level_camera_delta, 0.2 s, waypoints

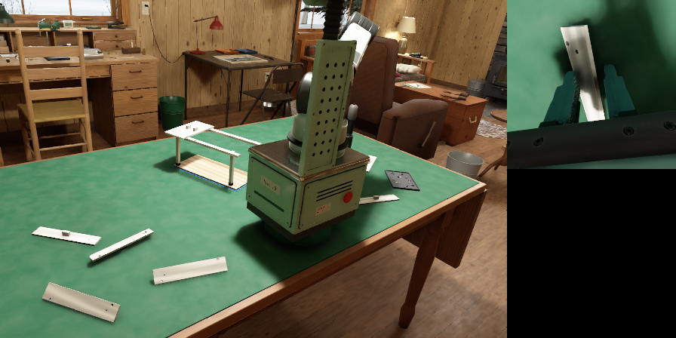R 246 608 1467, 0 100 0, 91 0 41, 32. Camera 1392, 3 42 90, 100 -8 0

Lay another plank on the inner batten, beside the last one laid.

R500501500500500500495
